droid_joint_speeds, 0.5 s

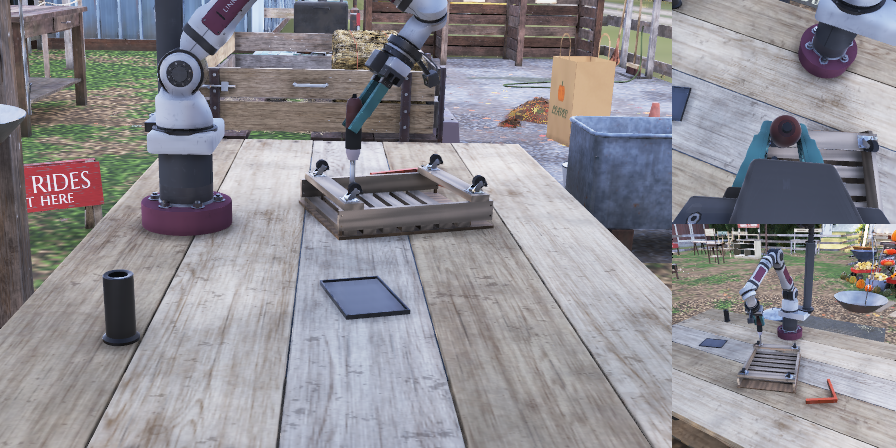R joints -1 33 88 -46 113 130, 310 -36 204, -55 -16 -82, -28 96 0, 29. Camera 271 -1607 475, 1 96 -28, 100 0 2

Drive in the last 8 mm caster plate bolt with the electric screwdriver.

[0.05, -0.31, 0.10, -0.08, 0.09, -0.11, 1.00]
